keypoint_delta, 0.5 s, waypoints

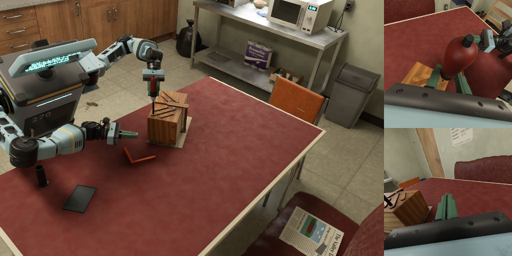R -185 965 1231, 99 10 8, 8 0 -100, 2. L -122 871 1467, 6 67 -74, -100 1 -8, 33. Base. Camera 1174, 5 59 81, 100 -8 0

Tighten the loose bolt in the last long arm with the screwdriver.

R500500500501500496500500505 L500502499509501502489502500
